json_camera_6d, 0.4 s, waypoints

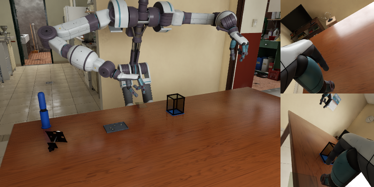R -4 -4 1318, 43 88 18, 88 -37 -28, 16, tips 21 33 153, 23 83 155, 9 54 93. L 628 -228 1351, 0 94 33, -55 -28 79, 19, tips 21 -31 153, 23 -85 155, 8 -54 93. Base. Camera 522, 0 -94 -33
{"right": {"position": [-0.004, -0.004, 1.318], "rotation": [0.180, -0.281, 0.943, 0.884, -0.374, -0.280], "gripper": 0.016, "thumb": [0.021, 0.033, 0.153], "index": [0.023, 0.083, 0.155], "middle": [0.009, 0.054, 0.093]}, "left": {"position": [0.628, -0.228, 1.351], "rotation": [-0.837, 0.183, -0.516, -0.548, -0.276, 0.790], "gripper": 0.019, "thumb": [0.021, -0.031, 0.153], "index": [0.023, -0.085, 0.155], "middle": [0.008, -0.054, 0.093]}, "base": [0.000, 0.000, 0.000]}

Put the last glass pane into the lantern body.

{"right": {"position": [-0.016, -0.017, 1.358], "rotation": [0.449, -0.258, 0.855, 0.640, -0.575, -0.510], "gripper": 0.016, "thumb": [0.021, 0.032, 0.153], "index": [0.022, 0.084, 0.155], "middle": [0.009, 0.055, 0.092]}, "left": {"position": [0.628, -0.229, 1.351], "rotation": [-0.837, 0.184, -0.516, -0.548, -0.276, 0.790], "gripper": 0.018, "thumb": [0.022, -0.030, 0.153], "index": [0.023, -0.085, 0.155], "middle": [0.008, -0.055, 0.092]}, "base": [0.000, 0.000, 0.000]}
